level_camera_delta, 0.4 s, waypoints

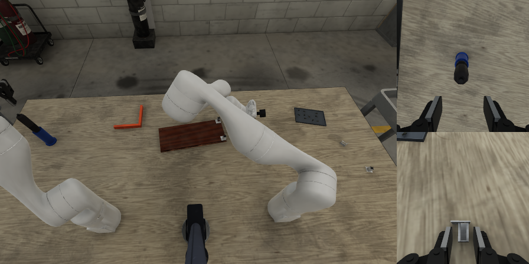R 279 786 525, 67 74 -6, -10 0 -100, 26. L -698 527 471, 0 100 0, 96 0 27, 51. Camera 813, 0 84 55, 100 0 0

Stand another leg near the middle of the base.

R500500500500500500474 L500500500
